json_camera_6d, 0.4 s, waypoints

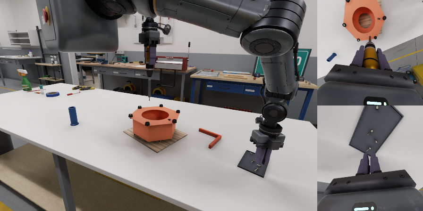R 397 214 629, -2 94 33, 100 1 3, 9. L -39 -196 723, -2 94 33, 44 31 -84, 35. Base. Camera 1221, 2 -94 -33
{"right": {"position": [0.397, 0.214, 0.629], "rotation": [-0.029, -0.331, 0.943, 0.999, 0.010, 0.034], "gripper": 0.009}, "left": {"position": [-0.039, -0.196, 0.723], "rotation": [0.895, -0.128, 0.427, 0.445, 0.309, -0.841], "gripper": 0.035}, "base": [0.000, 0.000, 0.000]}

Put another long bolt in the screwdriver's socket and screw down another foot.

{"right": {"position": [0.396, 0.213, 0.629], "rotation": [0.058, -0.315, 0.947, 0.997, 0.062, -0.041], "gripper": 0.010}, "left": {"position": [-0.041, -0.186, 0.718], "rotation": [0.924, -0.106, 0.367, 0.381, 0.318, -0.868], "gripper": 0.000}, "base": [0.000, 0.000, 0.000]}
